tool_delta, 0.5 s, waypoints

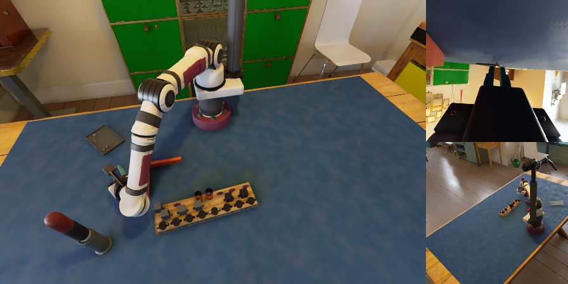R -359 589 371, -59 42 69, -76 -1 -65, 12. Camera 614, -2 77 64, 100 3 0

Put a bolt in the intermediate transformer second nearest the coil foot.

R501499526495500498500
